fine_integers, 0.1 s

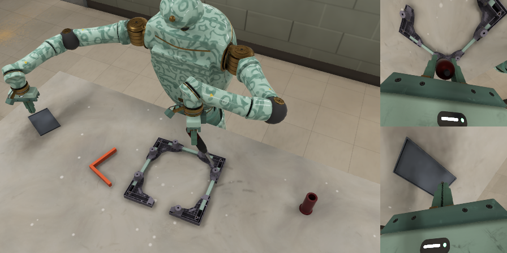R 560 -574 55, 0 0 -100, 46 -89 0, 2. L 492 213 194, 14 10 -99, -87 -45 -17, 32. Base. Camera 1201 548 1134, -60 -30 -74, -44 90 0
55950,-57352,5470,-30498,-7488,28,171,49237,21301,19390,-25518,15455,-1017,3159,0,0,0

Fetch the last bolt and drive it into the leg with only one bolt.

55906,-57351,5519,-30499,-7485,-4,19,49210,21284,19492,-25504,15449,-1005,2160,0,1,0
